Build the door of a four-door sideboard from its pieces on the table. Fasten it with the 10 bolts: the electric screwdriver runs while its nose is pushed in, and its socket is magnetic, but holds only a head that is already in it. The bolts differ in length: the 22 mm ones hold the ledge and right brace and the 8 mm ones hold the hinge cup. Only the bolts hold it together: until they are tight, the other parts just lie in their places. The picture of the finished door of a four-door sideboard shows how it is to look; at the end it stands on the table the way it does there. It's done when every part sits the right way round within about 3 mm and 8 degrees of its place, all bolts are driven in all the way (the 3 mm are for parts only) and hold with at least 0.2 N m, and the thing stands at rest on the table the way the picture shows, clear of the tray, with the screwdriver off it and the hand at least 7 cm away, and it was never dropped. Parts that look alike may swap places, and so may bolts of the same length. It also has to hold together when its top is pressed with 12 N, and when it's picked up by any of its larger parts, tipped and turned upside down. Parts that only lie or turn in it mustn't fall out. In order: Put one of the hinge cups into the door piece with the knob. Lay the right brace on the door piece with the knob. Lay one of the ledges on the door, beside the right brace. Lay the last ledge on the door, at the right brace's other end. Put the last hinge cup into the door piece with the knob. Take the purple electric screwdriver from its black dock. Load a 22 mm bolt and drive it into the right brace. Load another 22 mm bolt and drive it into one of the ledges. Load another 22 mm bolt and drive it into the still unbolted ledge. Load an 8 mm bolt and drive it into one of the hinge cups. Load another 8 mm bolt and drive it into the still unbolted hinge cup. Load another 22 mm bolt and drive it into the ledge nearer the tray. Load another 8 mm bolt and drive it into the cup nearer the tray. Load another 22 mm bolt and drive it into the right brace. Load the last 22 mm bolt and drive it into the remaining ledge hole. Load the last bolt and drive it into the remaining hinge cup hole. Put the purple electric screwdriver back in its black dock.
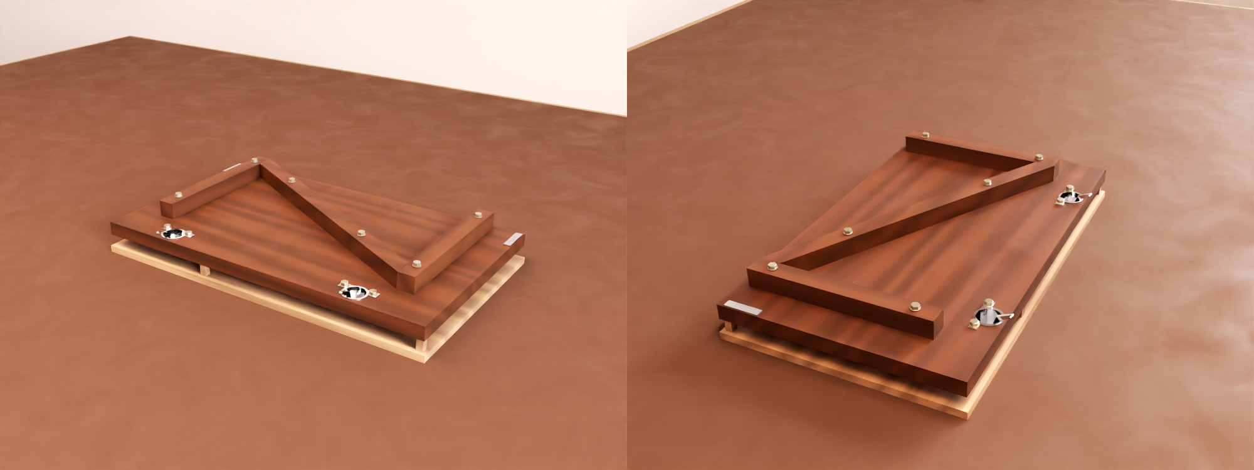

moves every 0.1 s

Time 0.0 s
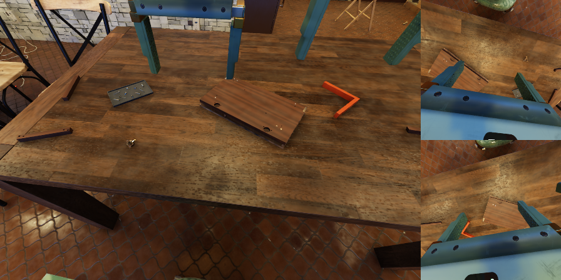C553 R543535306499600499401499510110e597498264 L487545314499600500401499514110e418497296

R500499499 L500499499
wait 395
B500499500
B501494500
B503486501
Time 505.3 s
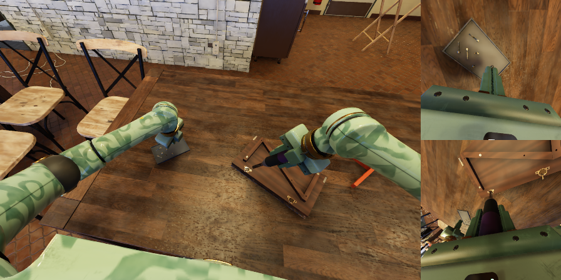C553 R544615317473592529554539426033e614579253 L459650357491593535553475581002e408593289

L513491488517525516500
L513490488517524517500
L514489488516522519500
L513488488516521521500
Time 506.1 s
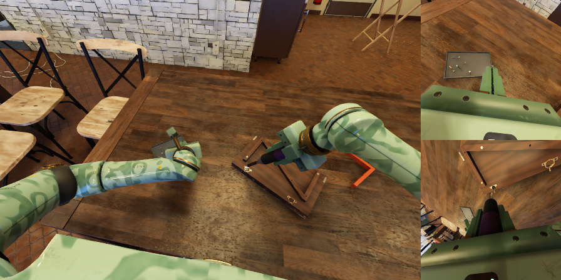C553 R540613319465590526549542423033e612580255 L470641347483556581598503519002e409596286

R463482517492503521500e480511516 L515488487515513528500
R458479519491503524500 L514488486515511529500
R458480518490503524500 L514488486515509529500
R462480517490503522500 L514488486514507529500
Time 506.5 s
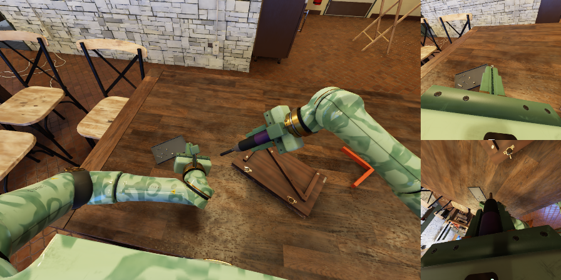C553 R523606326438576517531544416033e602585263 L476636342480529594591541507002e417600285

R471483513492502517500 L514488487514505529500
R481488508495501512500 L513489488513504527500e520505500
R490492503 L511491490510503521500
R497497500499500502500 L507493493506501514500
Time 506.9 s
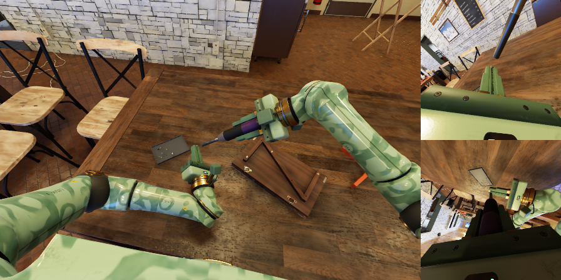C553 R514601331425565512522541411033e596586267 L481631337480503598569571512002e425602285

R499498499500500501500 L503497495503500507500
L501499498
hold
L500499500500500500500
hold
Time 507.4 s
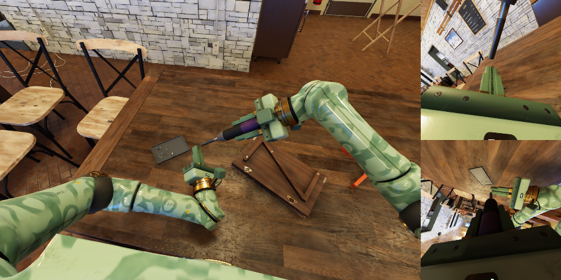C553 R513601331425565511522541411033e596587267 L482630337480499598564575514002e427603285

hold
hold
R500499500
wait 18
L500499499
L501496498499501500500
L503493498
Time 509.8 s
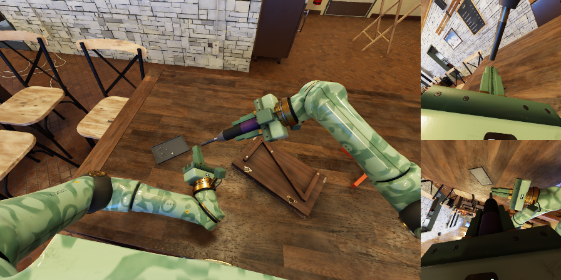C553 R513601331425565511522541411033e596587267 L482629336481500598564576513002e426603285

L504491498499502501500
L505491497499502501500
L504493498
L503495499
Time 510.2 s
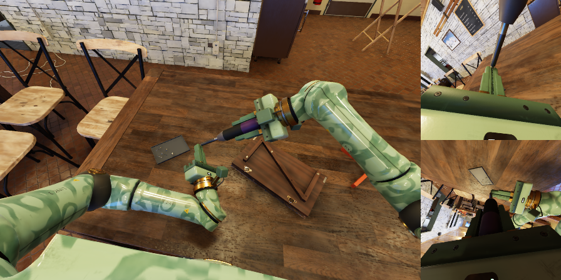C553 R513601331425565511522541411033e596587267 L484626335482501598564576511002e426602286

hold
L501498499499500500500
L502498499497502500500
L502498498496504501500
